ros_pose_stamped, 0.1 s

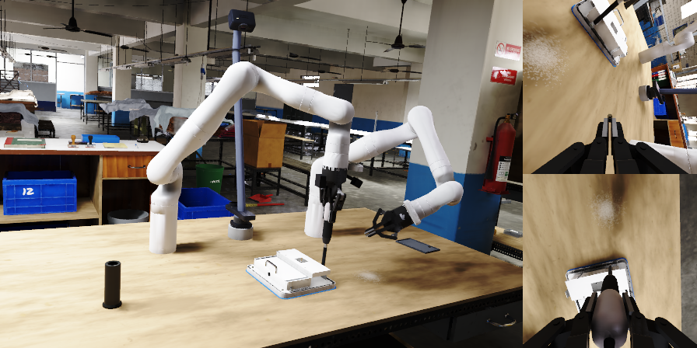R 458 71 222, 0 -1 -100, 98 -17 0, 34. L 368 342 111, -43 -73 -54, -56 -25 79, 3. Camera 1456 -725 551, -86 47 -18, 47 88 8
right_pose: {position: {x: 0.4576, y: 0.0712, z: 0.2223}, orientation: {x: 0.766, y: 0.643, z: -0.005, w: 0.002}}
right_gripper: {position: 0.0342}
left_pose: {position: {x: 0.3681, y: 0.3422, z: 0.1114}, orientation: {x: 0.791, y: -0.378, z: -0.040, w: 0.480}}
left_gripper: {position: 0.0026}

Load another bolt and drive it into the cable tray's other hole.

right_pose: {position: {x: 0.4575, y: 0.0711, z: 0.2232}, orientation: {x: 0.766, y: 0.643, z: -0.007, w: 0.004}}
right_gripper: {position: 0.0000}
left_pose: {position: {x: 0.3654, y: 0.3147, z: 0.1107}, orientation: {x: 0.730, y: -0.448, z: 0.012, w: 0.517}}
left_gripper: {position: 0.0035}
